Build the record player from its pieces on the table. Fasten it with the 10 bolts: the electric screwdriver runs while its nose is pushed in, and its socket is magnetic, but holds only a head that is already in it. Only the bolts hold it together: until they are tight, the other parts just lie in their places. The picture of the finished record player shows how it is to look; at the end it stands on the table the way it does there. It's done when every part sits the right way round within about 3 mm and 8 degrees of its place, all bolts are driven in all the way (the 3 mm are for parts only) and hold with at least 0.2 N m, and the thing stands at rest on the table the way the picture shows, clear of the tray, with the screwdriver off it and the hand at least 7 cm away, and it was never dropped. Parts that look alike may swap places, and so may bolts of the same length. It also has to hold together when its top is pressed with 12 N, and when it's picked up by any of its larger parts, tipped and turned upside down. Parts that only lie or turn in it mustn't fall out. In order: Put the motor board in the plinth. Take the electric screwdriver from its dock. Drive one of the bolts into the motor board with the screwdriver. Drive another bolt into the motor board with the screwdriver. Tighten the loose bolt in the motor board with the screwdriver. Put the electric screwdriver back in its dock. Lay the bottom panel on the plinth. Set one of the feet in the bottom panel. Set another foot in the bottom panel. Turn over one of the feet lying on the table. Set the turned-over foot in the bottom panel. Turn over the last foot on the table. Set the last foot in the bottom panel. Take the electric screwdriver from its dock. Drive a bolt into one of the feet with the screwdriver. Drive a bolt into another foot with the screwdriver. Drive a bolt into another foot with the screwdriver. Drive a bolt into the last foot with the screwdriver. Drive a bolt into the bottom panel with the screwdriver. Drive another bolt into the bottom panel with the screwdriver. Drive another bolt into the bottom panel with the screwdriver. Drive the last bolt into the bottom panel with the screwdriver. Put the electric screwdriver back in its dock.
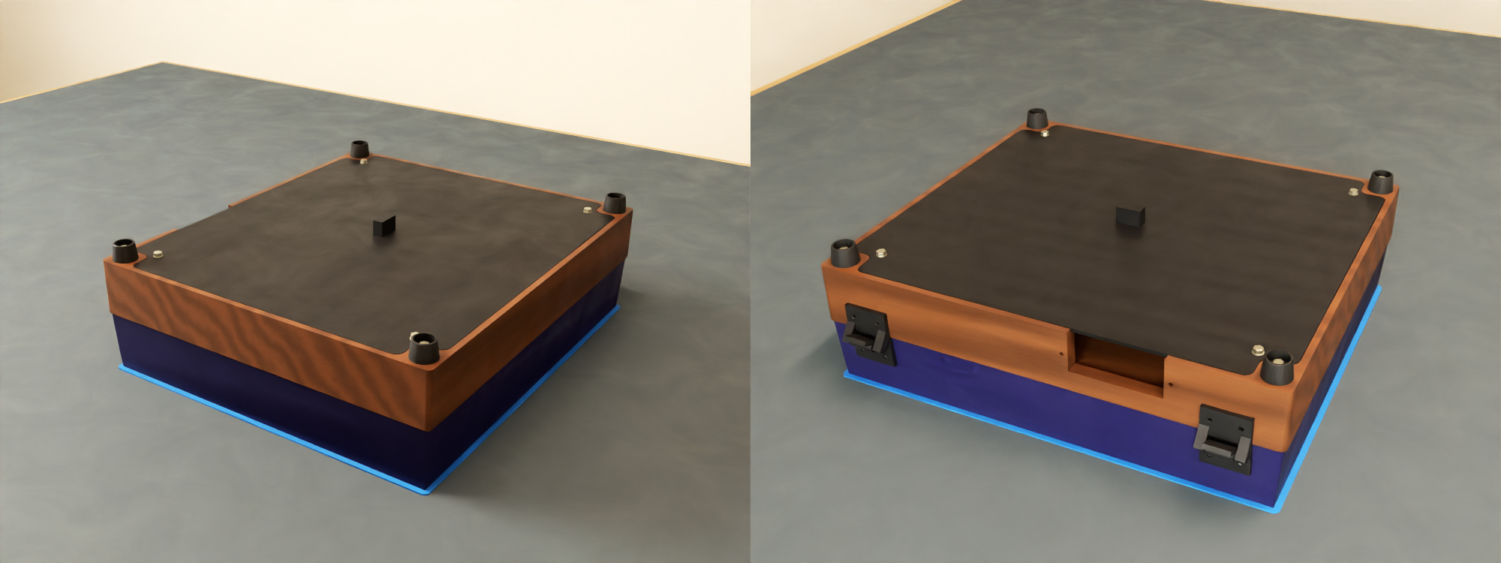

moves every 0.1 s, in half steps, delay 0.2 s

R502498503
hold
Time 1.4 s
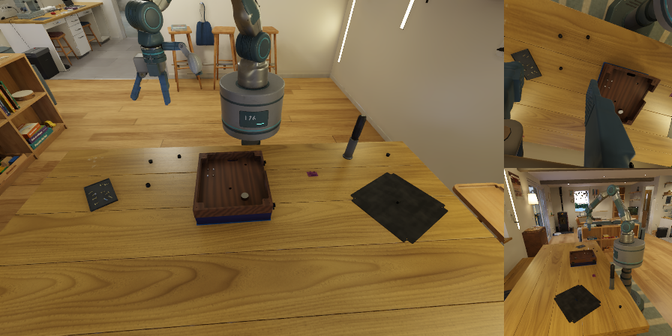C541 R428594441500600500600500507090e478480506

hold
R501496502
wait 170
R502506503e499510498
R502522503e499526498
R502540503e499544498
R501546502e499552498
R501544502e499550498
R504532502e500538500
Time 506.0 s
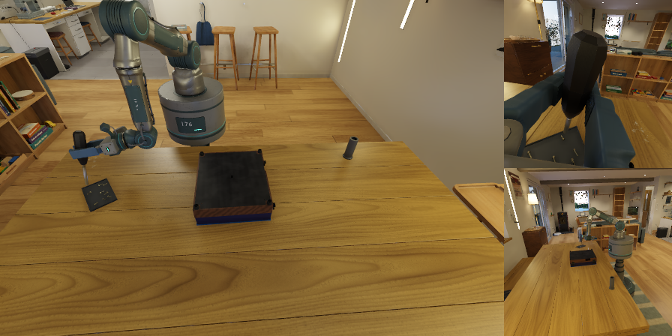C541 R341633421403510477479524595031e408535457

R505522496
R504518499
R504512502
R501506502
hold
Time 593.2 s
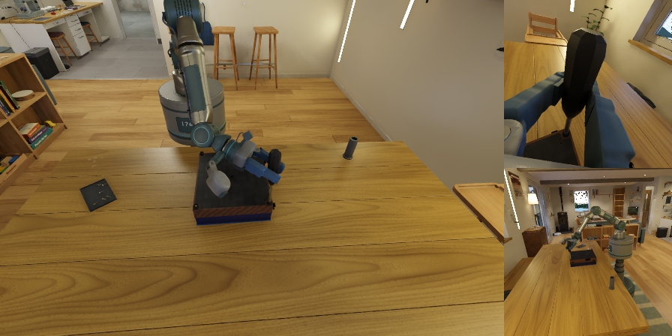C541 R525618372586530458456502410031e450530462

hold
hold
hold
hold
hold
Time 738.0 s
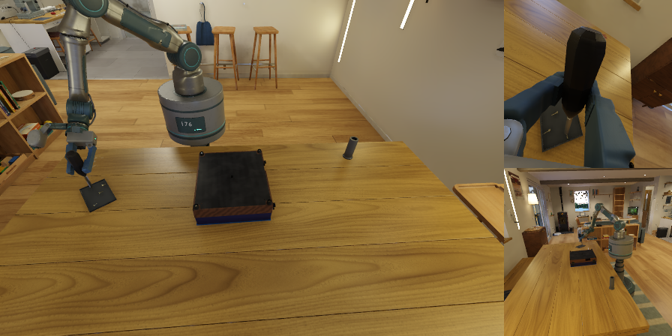C541 R347642399512551415404485478031e368523485

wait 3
R502496503
R504498505
R504500505
R502500503
R501500502
R501500502
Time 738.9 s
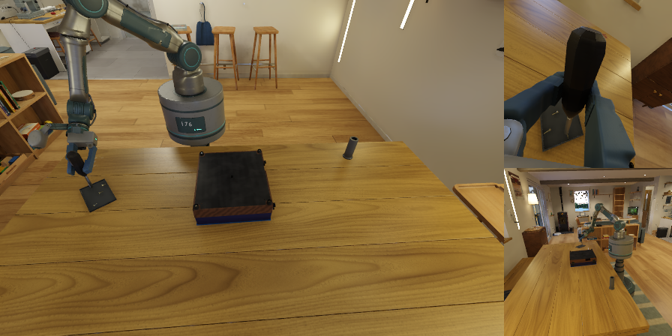C541 R347642399512551415404485478031e368523485

R502502503
R502496503
hold
hold
hold
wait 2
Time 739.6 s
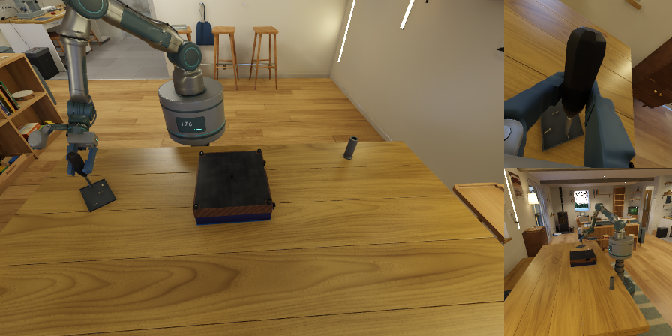C541 R347643399512551415404485478031e368524485

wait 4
R504498502498496501500
R505498504498492501500
R506498505498484501500
R510498507499476498500
R512496509499472498500
R514496509497470500500
R514498509498468501500
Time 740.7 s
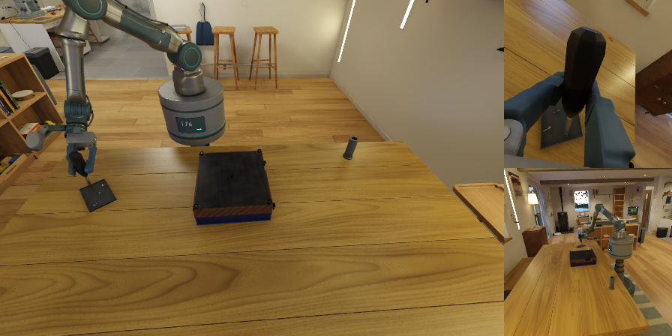C541 R349643400522551417408484465031e365526485

R513498510500468500500
R511496511499468498500
R511496511499468498500
R510496513499468498500
R508496514499468498500
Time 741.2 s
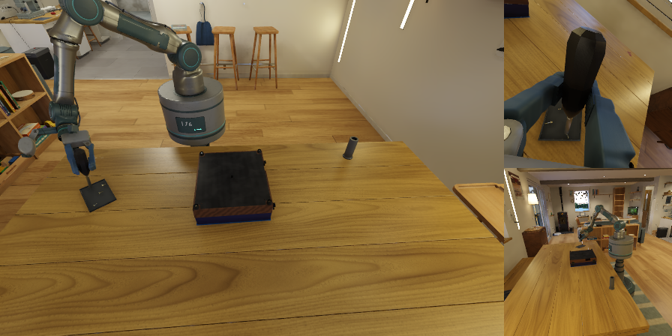C541 R351643402542551425419484443031e361529486

R504496512498470497500
R500494513500470493500
R497494512499470488500
R491492512499472486500
R490494510499472486500
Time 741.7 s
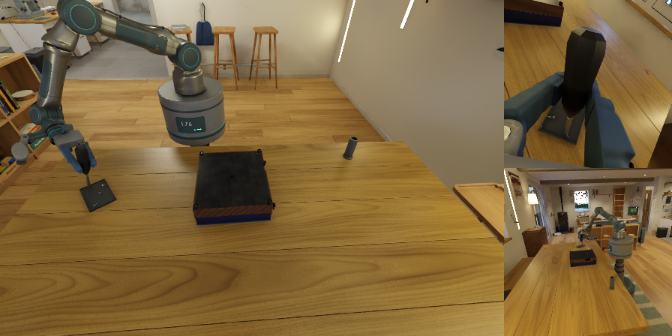C541 R352642405565549442440486421031e355539484

R489494509501472484500
R490494507501472484500
R489496506501474484500
R489496506500478487500
R488496504500482490500
